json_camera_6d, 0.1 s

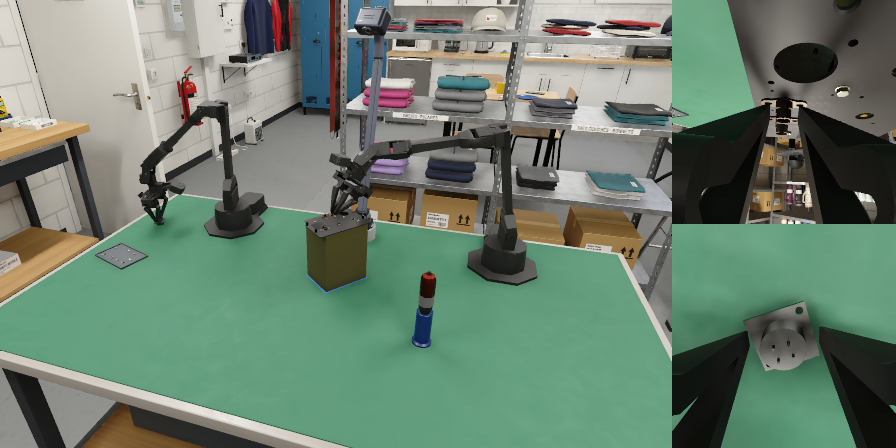R -655 -26 1632, 0 89 46, 3 -46 89, 42. L -4 -42 1280, -57 82 0, 55 38 -74, 17. Camera 1507, 0 -89 -45
{"right": {"position": [-0.655, -0.026, 1.632], "rotation": [-0.999, -0.018, 0.027, 0.032, -0.458, 0.889], "gripper": 0.042}, "left": {"position": [-0.004, -0.042, 1.280], "rotation": [0.610, 0.425, 0.669, 0.548, 0.383, -0.743], "gripper": 0.017}}

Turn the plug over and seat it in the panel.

{"right": {"position": [-0.655, -0.026, 1.632], "rotation": [-0.999, -0.019, 0.026, 0.032, -0.456, 0.889], "gripper": 0.034}, "left": {"position": [-0.004, -0.042, 1.280], "rotation": [0.609, 0.425, 0.670, 0.549, 0.383, -0.743], "gripper": 0.017}}
